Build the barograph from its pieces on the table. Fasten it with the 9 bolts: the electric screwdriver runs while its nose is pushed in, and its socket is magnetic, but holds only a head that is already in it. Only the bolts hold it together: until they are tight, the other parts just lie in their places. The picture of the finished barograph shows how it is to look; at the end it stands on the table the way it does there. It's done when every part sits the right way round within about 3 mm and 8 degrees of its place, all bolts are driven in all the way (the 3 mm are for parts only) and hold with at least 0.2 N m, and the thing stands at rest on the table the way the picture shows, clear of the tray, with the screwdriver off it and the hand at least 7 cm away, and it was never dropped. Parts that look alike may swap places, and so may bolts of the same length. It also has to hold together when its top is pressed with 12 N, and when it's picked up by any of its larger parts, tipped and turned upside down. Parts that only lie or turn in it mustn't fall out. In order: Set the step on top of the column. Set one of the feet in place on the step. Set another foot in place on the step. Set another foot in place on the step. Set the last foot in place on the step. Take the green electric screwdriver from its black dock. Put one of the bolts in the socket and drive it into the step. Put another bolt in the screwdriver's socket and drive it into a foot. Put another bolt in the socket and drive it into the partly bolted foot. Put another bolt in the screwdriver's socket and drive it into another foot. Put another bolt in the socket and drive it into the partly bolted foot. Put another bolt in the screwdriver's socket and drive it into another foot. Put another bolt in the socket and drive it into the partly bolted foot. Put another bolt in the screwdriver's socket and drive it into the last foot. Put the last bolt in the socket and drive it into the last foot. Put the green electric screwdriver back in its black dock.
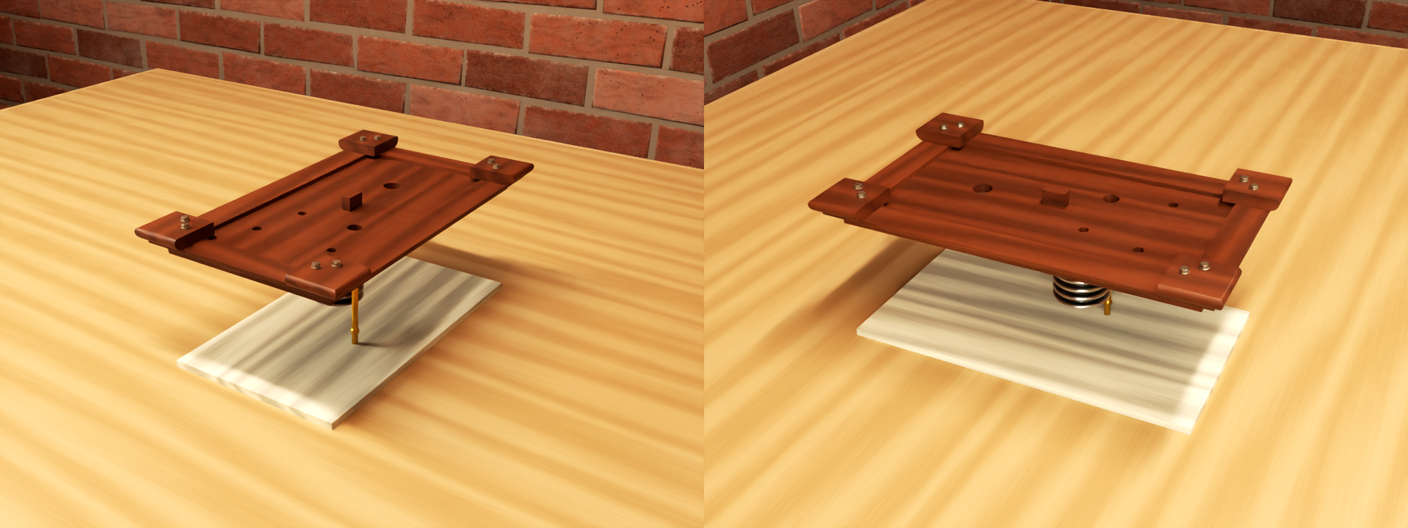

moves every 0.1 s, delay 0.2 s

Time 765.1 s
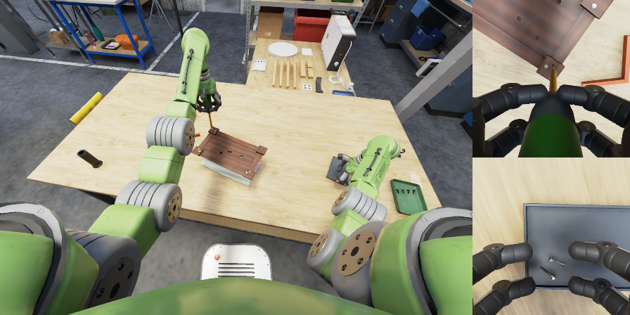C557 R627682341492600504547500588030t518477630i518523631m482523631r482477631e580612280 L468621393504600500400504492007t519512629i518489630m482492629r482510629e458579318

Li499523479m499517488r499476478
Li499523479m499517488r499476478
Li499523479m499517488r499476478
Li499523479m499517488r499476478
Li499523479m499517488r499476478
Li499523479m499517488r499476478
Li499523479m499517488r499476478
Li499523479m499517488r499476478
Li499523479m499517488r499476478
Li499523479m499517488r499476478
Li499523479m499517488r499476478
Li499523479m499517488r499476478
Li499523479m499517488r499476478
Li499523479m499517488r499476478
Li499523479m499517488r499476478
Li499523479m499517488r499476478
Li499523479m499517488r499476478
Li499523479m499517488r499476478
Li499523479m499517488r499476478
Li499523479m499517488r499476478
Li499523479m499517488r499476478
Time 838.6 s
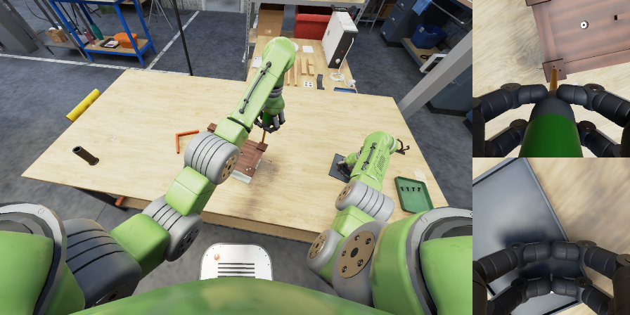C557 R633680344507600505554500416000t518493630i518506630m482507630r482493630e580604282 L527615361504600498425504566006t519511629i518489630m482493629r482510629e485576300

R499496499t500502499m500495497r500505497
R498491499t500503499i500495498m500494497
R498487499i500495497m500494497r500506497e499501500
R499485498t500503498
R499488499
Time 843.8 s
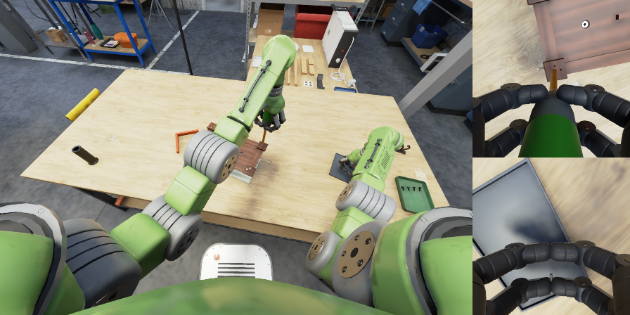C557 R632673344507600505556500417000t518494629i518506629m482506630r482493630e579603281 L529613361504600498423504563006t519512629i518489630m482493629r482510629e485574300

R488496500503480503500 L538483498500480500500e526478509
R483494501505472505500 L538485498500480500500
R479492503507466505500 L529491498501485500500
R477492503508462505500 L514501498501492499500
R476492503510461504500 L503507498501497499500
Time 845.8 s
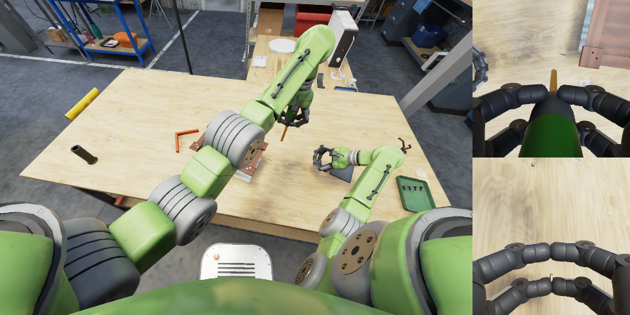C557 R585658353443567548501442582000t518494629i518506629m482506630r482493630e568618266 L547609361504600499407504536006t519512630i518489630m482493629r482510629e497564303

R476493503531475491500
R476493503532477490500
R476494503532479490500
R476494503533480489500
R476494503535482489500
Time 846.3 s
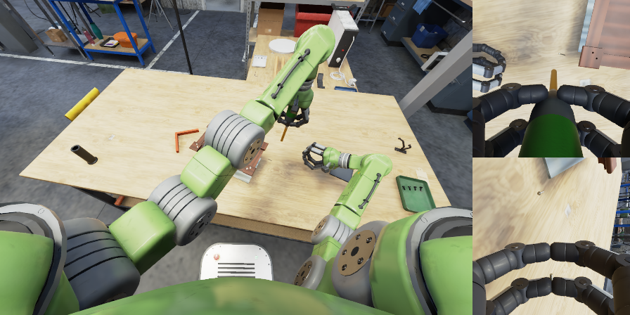C557 R573655356432550554464413534000t518494629i518506629m482506630r482493630e565625263 L547609361504600499407504536006t519512630i518489630m482493629r482510629e497564303

R476494503535483489500
R476493503535485488500
R477493503536487488500
R477494503537488488500
R476494503538490488500
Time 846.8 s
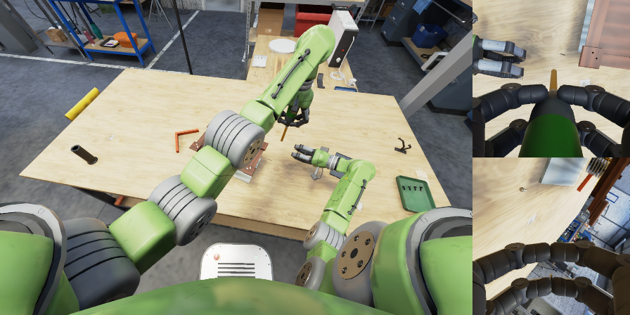C557 R560651358423529557445425463000t518494629i518506629m482506630r482493630e560631261 L547609361504600499407504536007t519512630i518489630m482493629r482510629e497564303

R476493503537492488500
R477494502536494488500e494504497
R479495502533496489500
R483496501527498491500
R488496500519499494500
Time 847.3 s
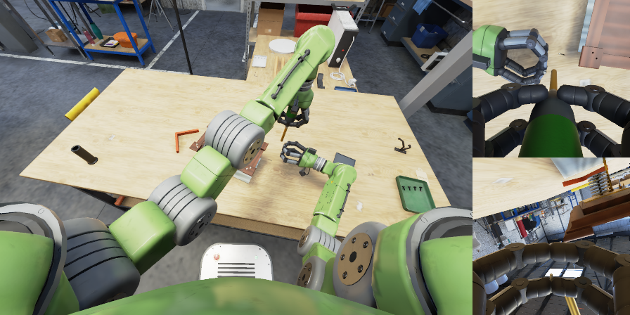C557 R548648360419507558442480421000t518494629i518506629m482506630r482493630e557635259 L547609361504600499407504536007t519512630i518489630m482493629r482510629e497565303

R494497500511500497500
R497498499505500498500
R498498499
Li500524477r500477483
hold
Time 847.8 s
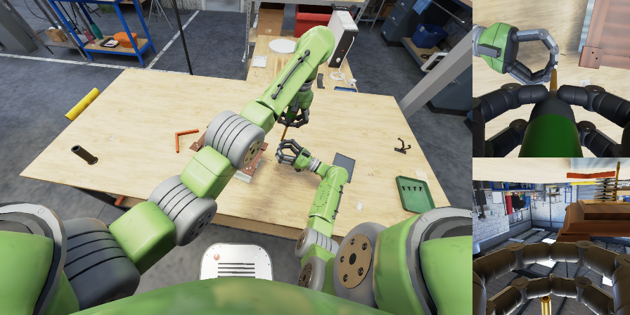C557 R544646361418501558442500418000t518494629i518506629m482506630r482493630e556636258 L547609361504600499407504536007t519512630i518489630m482493629r482510629e497565303

Lt500488491
hold
hold
Lt499489492
hold
hold
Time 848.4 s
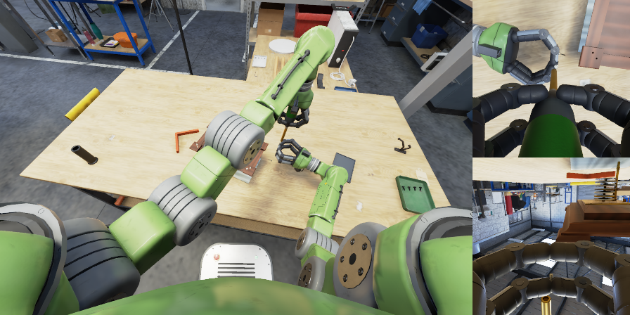C557 R544646361419501558442500419000t518494629i518506629m482506630r482493630e556636258 L547609361504600499407504536006t519511629i518489630m482493629r482510629e497565303

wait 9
L498499498
L497500497
L496501496500499500500e499509500
Re501500502 L495501496
L496502497r500477482
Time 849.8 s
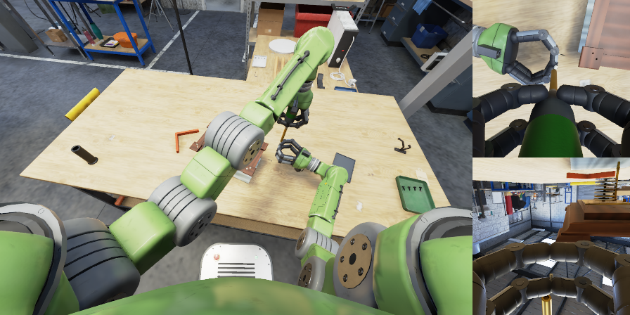C557 R544646361419501558442500419000t518494629i518506629m482506630r482493630e556637258 L547610360504600499407504536006t519512629i518489630m482493629r482510629e497567303

R499499499 L497500498t500489491
L497501498
L497499499
Lt499489492
L498498498
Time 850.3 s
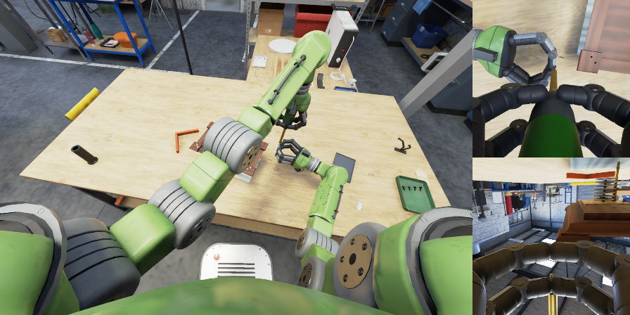C557 R544646361419501558442500419000t518494629i518506629m482506630r482493630e556636258 L546611360504600499406504535006t519511629i518489630m482493629r482510629e496568303

L499498497
hold
L500499497
L500499498
L500499499
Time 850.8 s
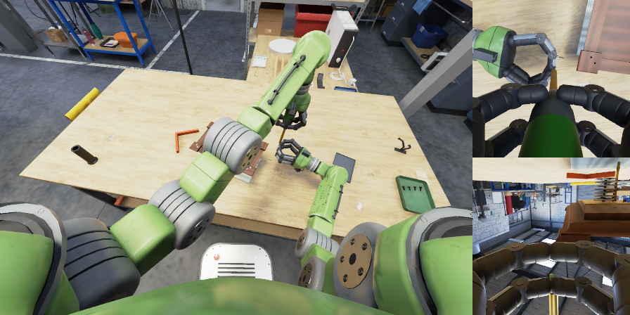C557 R544646361419501558442500419000t518494629i518506629m482506630r482493630e556636258 L546611360504600499406504535006t519511629i518489630m482493629r482510629e496568302

L499499500
hold
L498498500
hold
L497498499
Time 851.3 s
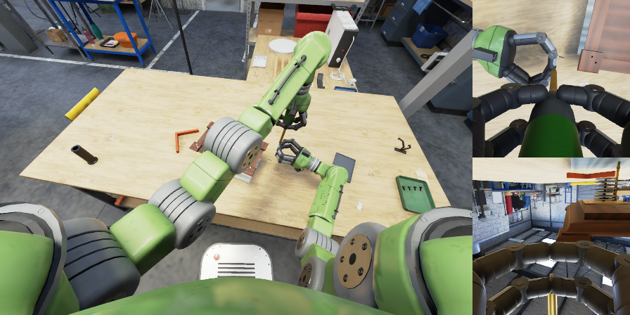C557 R544646361419501558442500419000t518494629i518506629m482506630r482493630e556636258 L546612360504600499406504535006t519511629i518489630m482493629r482510629e497568303

L497498498
L497498497
L498498497
hold
L499499498
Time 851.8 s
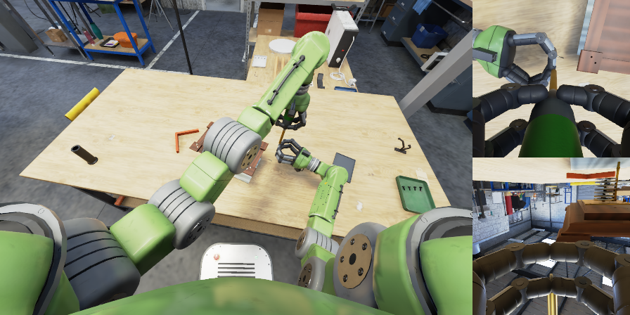C557 R544646361419501558442500418000t518494629i518506629m482506630r482493630e556636258 L545612360504600499406504535006t519511629i518489630m482493629r482510629e496569302

hold
L499499499
hold
L499499498
hold
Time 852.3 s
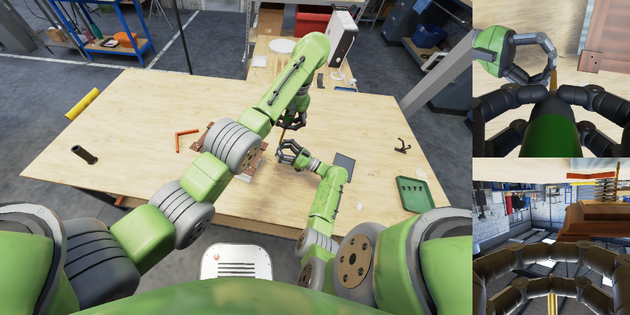C557 R544646361419501558442500419000t518494629i518506629m482506630r482493630e556636258 L546612360504600499406504535006t519511629i518489630m482493629r482510629e496569303

hold
hold
hold
L498499499
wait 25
Lr500477481
hold
hold
hold
hold
hold
hold
hold
hold
hold
hold
hold
hold
Rt500502499i500496498m500495497r500505497
Rt500498500i500501499m500500498r500500498
Rt500494501i500506501m500506500r500495500
Rt500493501i500509501m500508500r500492500
Rm500507501r500493501
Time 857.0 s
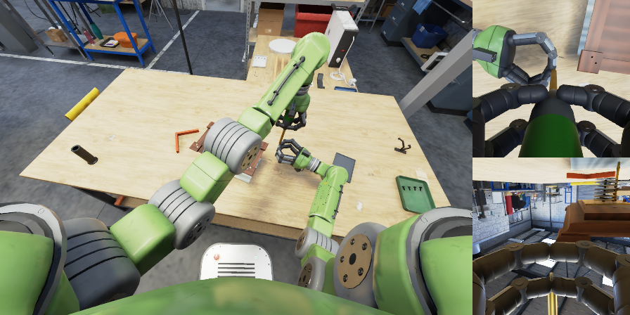C557 R544646361419501558442500419000t518491630i518507629m482508629r482492629e556636258 L546612360504600498406504535006t519512629i518489630m482493629r482510629e496569303

hold
Rt500499500
hold
R500499498
R502499497
R505499494 L499497498
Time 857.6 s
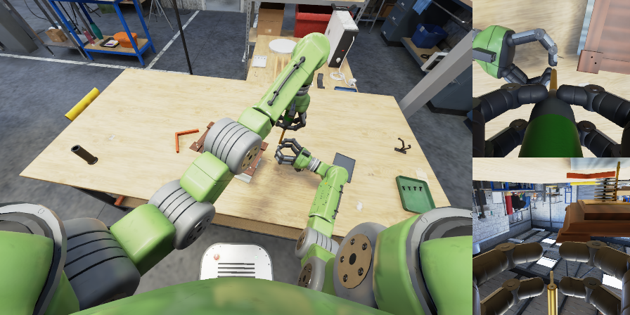C557 R544646361419501558442500419013t518486630i518515631m482515630r482486630e556636258 L546612360504600499406504535006t519512629i518489630m482493629r482510629e496569303

R510499490 L499494498
R516498487 L495491499
R519496485 L488488499
R520494484 L477489500
R520493484 L464492502
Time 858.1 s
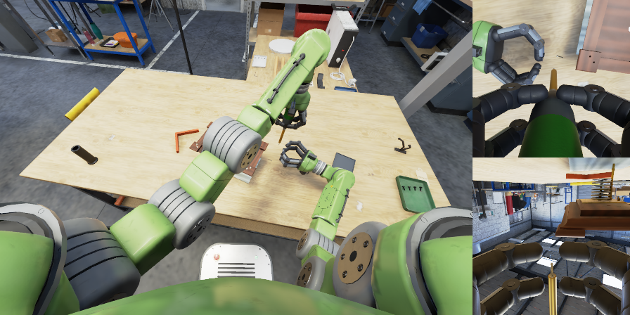C557 R553645355419501558442500419013t518486630i518515631m482515630r482486630e557636257 L542609360504600499406504535006t519512629i518489630m482493629r482510629e495567302

R515494487 L459498502e478510498
R507496493 L466505501
L479510500
L491509500
L498507499
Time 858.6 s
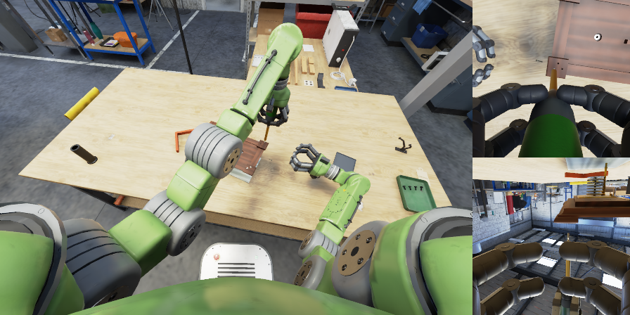C557 R559643350419501558442500419013t518486630i518515631m482515630r482486630e559635256 L528609362504600499406504535006t519512629i518489630m482493629r482510629e486572301

hold
hold
hold
hold
hold
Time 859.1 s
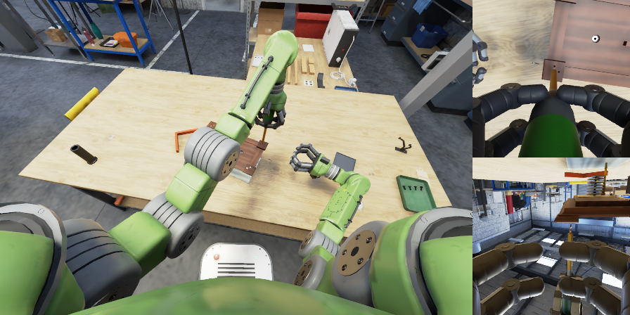C557 R559643350419501558442500419013t518486630i518515631m482515630r482486630e559635256 L527612362504600499406504535006t519512629i518489630m482493629r482510629e485573301

hold
hold
hold
hold
hold
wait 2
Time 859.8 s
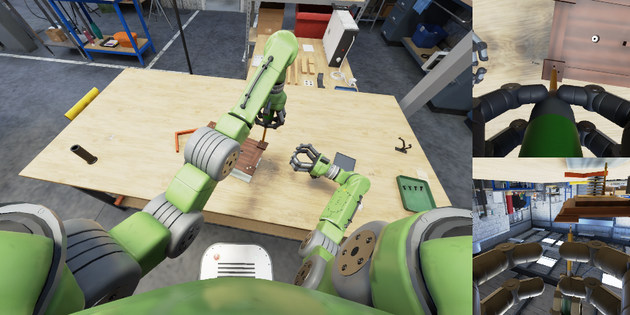C557 R559643351419501558442500419013t518486630i518515631m482515630r482486630e559635256 L527612362504600499406504535006t519512629i518489630m482493629r482510629e485573301

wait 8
Li500524478
hold
hold
hold
hold
hold
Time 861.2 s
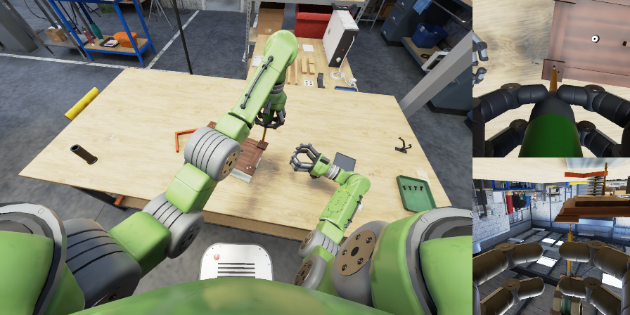C557 R559643351419501558442500419013t518486630i518515631m482515630r482486630e559635256 L527612362504600499406504535006t519512629i518489630m482493629r482510629e485573301

hold
hold
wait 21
L498499498
L498500498
L498501498
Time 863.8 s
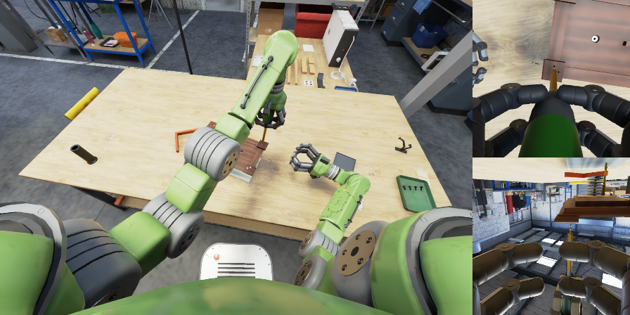C557 R559643351419501558442500419013t518486630i518515631m482515630r482486630e559635256 L527612362504600499406504535006t519512629i518489630m482493629r482510629e485573300

L498501497m499517489
L498501497
L499501498
L499500499
L498499499
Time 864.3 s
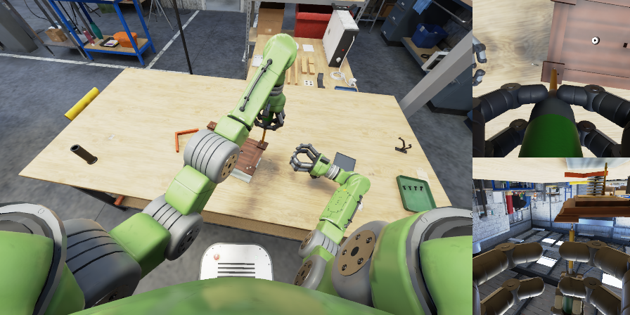C557 R559643351419501558442500419013t518486630i518515631m482515630r482486630e559635256 L527613361504600499406504535006t519512629i518489630m482493629r482510629e485575300

hold
L497498498
L498498497
L499499497
L500499497
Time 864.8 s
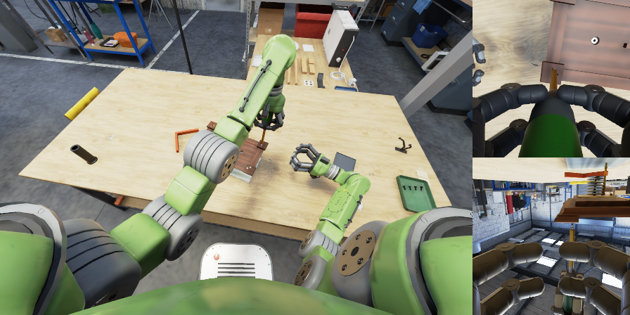C557 R559643351419501558442500419013t518486630i518515631m482515630r482486630e559635256 L527614361504600499406504535006t519512629i518489630m482493629r482510629e485575300

L501499498
L501499499
L500499500
hold
L498499500
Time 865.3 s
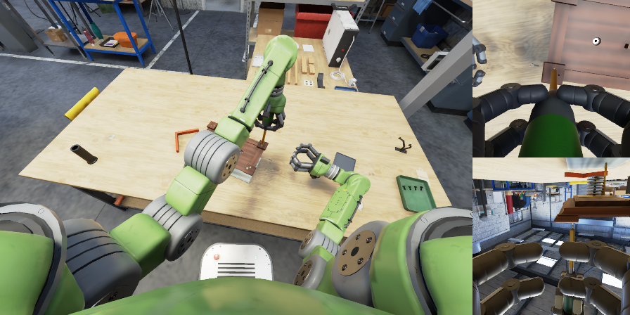C557 R559643351419501558442500419013t518486630i518515631m482515630r482486630e559635256 L527614361504600499406504535006t519512629i518489630m482493629r482510629e485575300

L497499500
hold
L498498499
L498498497r499477480
hold
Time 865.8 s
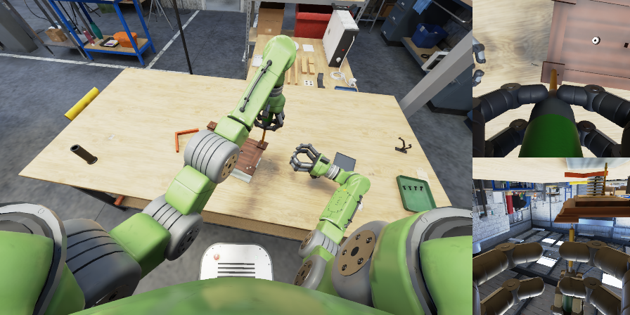C557 R559643351419501558442500419013t518486630i518515631m482515630r482486630e559635256 L527614361504600498406504535006t519512629i518489630m482493629r482510629e485575300

L499499497
hold
L500499499
hold
hold
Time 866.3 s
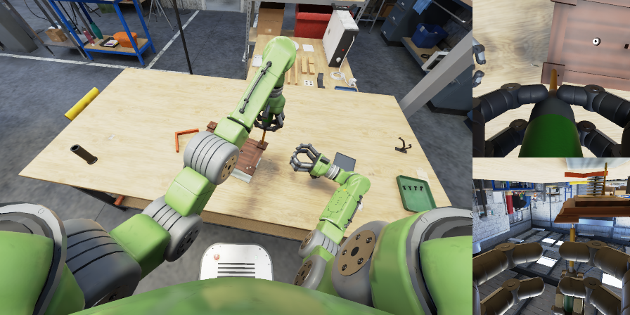C557 R559643351419501558442500419013t518486630i518515631m482515630r482486630e559635256 L527614361504600499406504535006t519512629i518489630m482493629r482510629e485575300

L499499499
L498500499
L498501499
L498501499r499477480
L499501499r499477480
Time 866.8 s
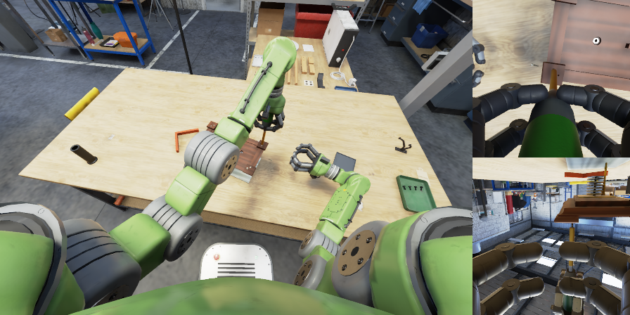C557 R559643351419501558442500419013t518486630i518515631m482515630r482486630e559635256 L527615361504600499406504535006t519512629i518489630m482493629r482510629e485576300

L499501499r499477480
Lr499477480
Lr499477480
L498498498r499477480
Lr499477480
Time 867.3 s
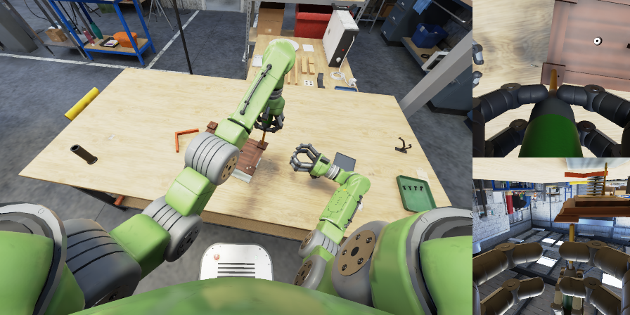C557 R559643351419501558442500419013t518486630i518515631m482515630r482486630e559635256 L527616361504600499406504535006t519512629i518489630m482493629r482510629e485577300

L499499498r499477480
Lr499477480
L499499499r499477480
Lr499477480
L499500499r499477480
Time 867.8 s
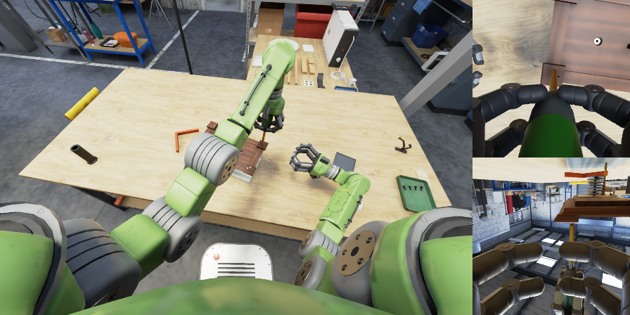C557 R559643351419501558442500419013t518486630i518515631m482515630r482486630e559635256 L527616361504600499406504535006t519512629i518489630m482493629r482510629e485577300

L498500499r499477480
Lr499477480
Li499524478r499477480
Li499524478r499477480
Li499524478r499477480
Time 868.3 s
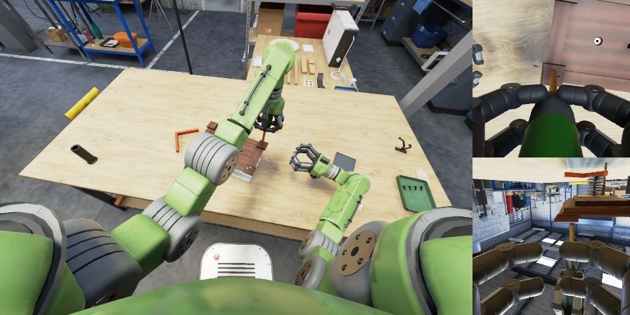C557 R559643351419501558442500419013t518486630i518515631m482515630r482486630e559635257 L527616361504600499406504535006t519512629i518489630m482493629r482510629e485577300

Li499524478r499477480
L499500498r499477480
L499501498r499477480
L499503499r499477480
Lr499477480
L499502499i499524479m499517489
L498503499i499524479m499517489
Li499524479m499517489r499477481
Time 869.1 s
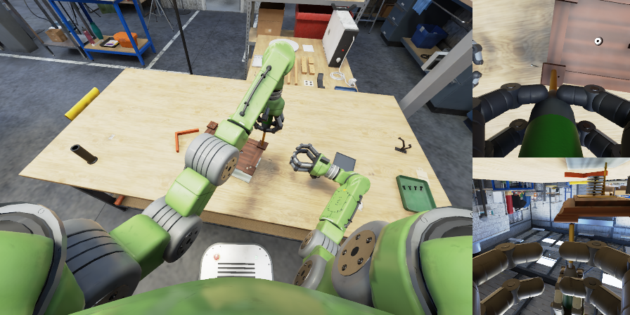C557 R559643351419501558442500419013t518486630i518515631m482515630r482486630e559635257 L527617361504600499406504535006t519512629i518489630m482493629r482510629e485577300

L499503499i499524479m499517489r499477481
L499504499i499524479m499517489r499477481
Li499524479m499517489r499477481
Li499524479m499517489r499477481
Li499524479m499517489r499477481
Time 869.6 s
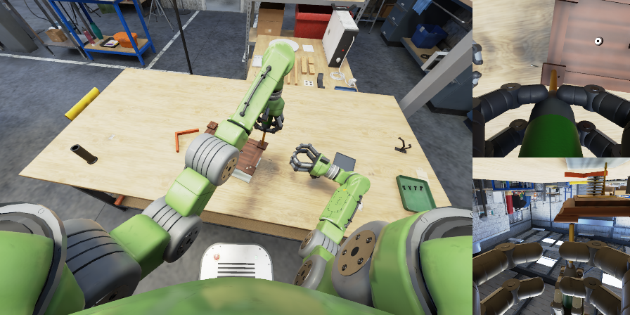C557 R559643351419501558442500419013t518486630i518515631m482515630r482486630e559635257 L527617361504600499406504535006t519512629i518489630m482493629r482510629e485578300

Li499524479m499517489r499477481
L498504498i499524479m499517489r499477481
Li499524479m499517489r499477481
Li499524479m499517489r499477481
Li499524479m499517489r499477481
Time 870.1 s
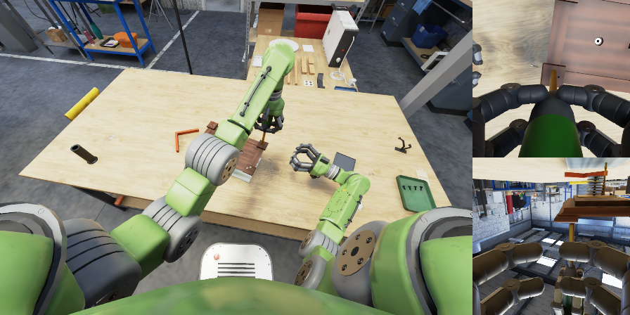C557 R559643351419501558442500419013t518486630i518515631m482515630r482486630e559635257 L527617361504600499406504535006t519512629i518489630m482493629r482510629e485578300

L499504499i499524479m499517489r499477481
Li499524479m499517489r499477481
Li499523479m499517489r499477481
Li499523479m499517489r499477481
Li499523479m499517489r499477481
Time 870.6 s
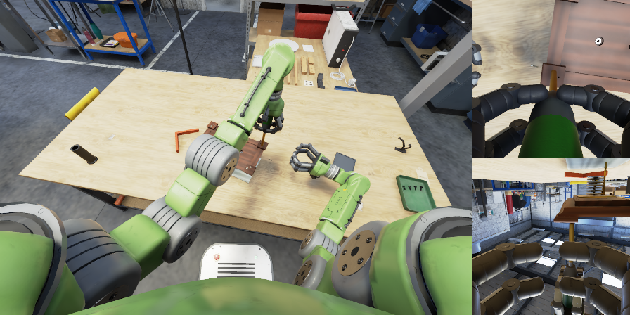C557 R559643351419501558442500419013t518486630i518515631m482515630r482486630e559635257 L527618361504600499406504535006t519512629i518489630m482493629r482510629e485578300

Li499523479m499517489r499477481
Li499523479m499517489r499477481
L498504499i499523479m499517489r499477481
Li499523479m499517489r499477481
Li499524479m499517489r499477481
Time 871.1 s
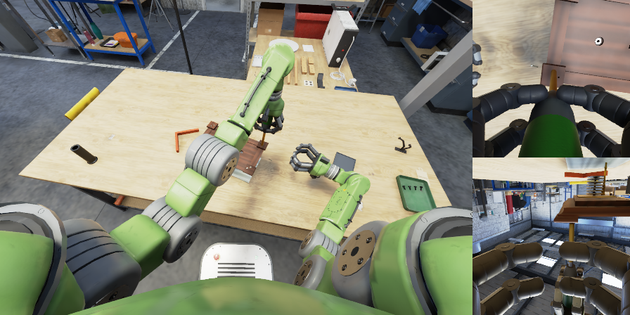C557 R559643351419501558442500419013t518486630i518515631m482515630r482486630e559635257 L527618361504600499406504535006t519512629i518489630m482493629r482510629e485578300

Li499524479m499517489r499477481
L499504499i499523479m499517489r499477481
Li499523479m499517489r499477481
Li499523479m499517489r499477481
L498504498i499523479m499517489r499477481
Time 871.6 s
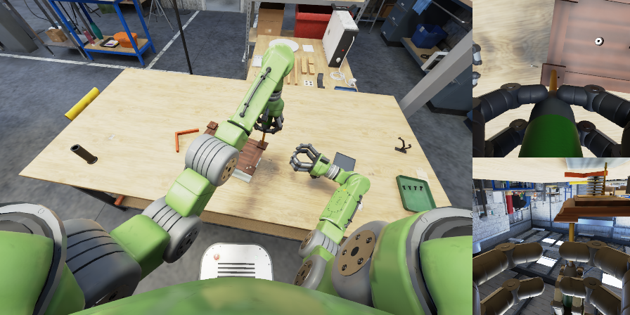C557 R559643351419501558442500419013t518486630i518515631m482515630r482486630e559635257 L527618361504600499406504535006t519512629i518489630m482493629r482510629e485578300

Li499523479m499517489r499477481
L499504499i499523479m499517489r499477481
L499504499i499523479m499517489r499477481
Li499523479m499517488r499477480
Li499523479m499517489r499477481
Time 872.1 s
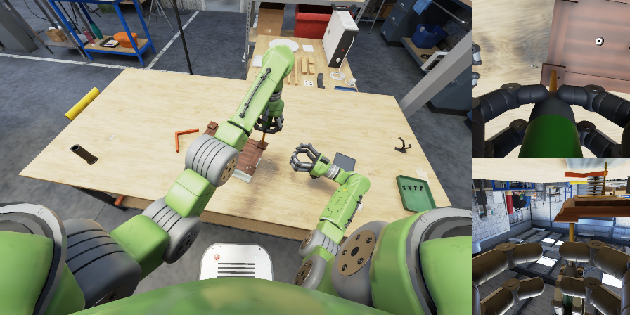C557 R559643351419501558442500419013t518486630i518515631m482515630r482486630e559635257 L527618361504600499406504535006t519512629i518489630m482493629r482510629e485578300

Li499523479m499517489r499477481
L498505499i499523479m499517489r499477481
Li499523479m499517489r499477481
Li499523479m499517489r499477481
Li499523479m499517489r499477481
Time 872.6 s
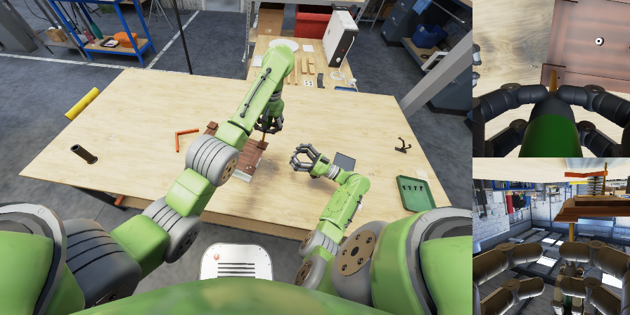C557 R559643351419501558442500419013t518486630i518515631m482515630r482486630e559635257 L527618361504600499406504535006t519512629i518489630m482493629r482510629e485579300

Li499523479m499517489r499477481
Lt500489491i499523479m499517488r499477480
Li499523479m499517488r499477480
Li499524479m499517488r499477480
Lt499490493i499523479m499516489r499477481
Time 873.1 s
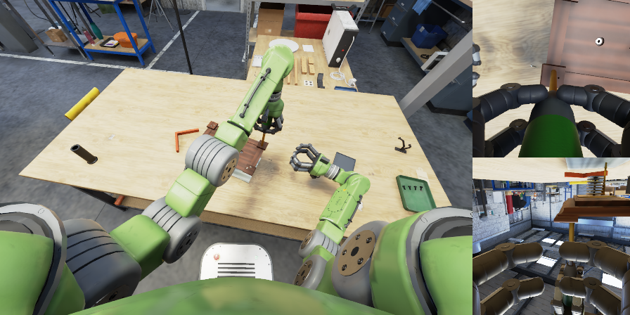C557 R559643351419501558442500419013t518486630i518515631m482515630r482486630e559635257 L527618361504600499406504535006t520511628i518489630m482493629r482510629e485579300

Li499523479m499516489r499477481
Li499523479m499516489r499477481
L499504498t499489492i499524479m499517489r499477481
Li499524479m499517489r499477481
Li499523479m499517489r499477481
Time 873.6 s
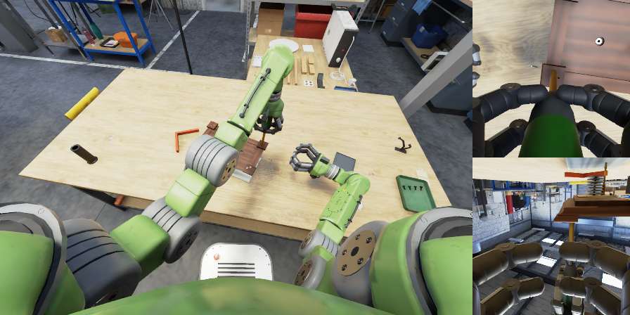C557 R559643351419501558442500419013t518486630i518515631m482515630r482486630e559635257 L527619361504600499406504535006t519511629i518489630m482493629r482510629e485579300

Lm499517489r499477481
Lm499517489r499477481
Lm499517489r499477481
L498504499m499517489r499477481
Lm499517489r499477481
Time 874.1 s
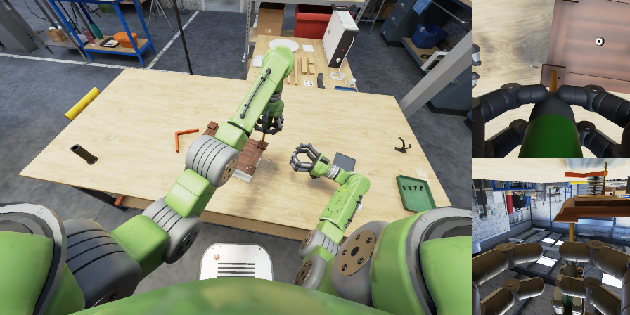C557 R559643351419501558442500419013t518486630i518515631m482515630r482486630e559635257 L527619361504600499406504535006t519511629i518489630m482493629r482510629e485579300

L499504499m499517489r499477481
Lm499517489r499477481
L499504499m499517489r499477481
L498505499m499517489r499477481
Lm499517489r499477481
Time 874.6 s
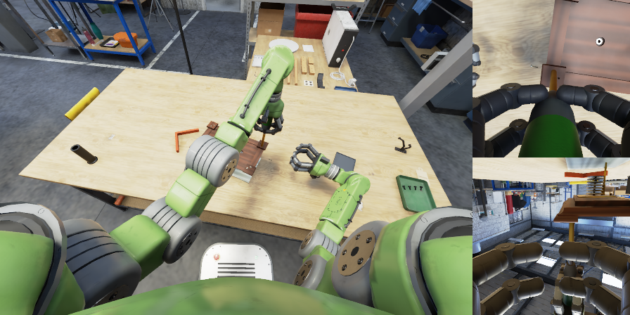C557 R559643351419501558442500419013t518486630i518515631m482515630r482486630e559635257 L527619361504600499406504535006t519511629i518489630m482493629r482510629e485579300

Lm499517489r499477481
Lm499517489r499477481
Li499523480m499517489r499477481
Li499523480m499517489r499477481
Li499523479m499517488r499477480e498490497
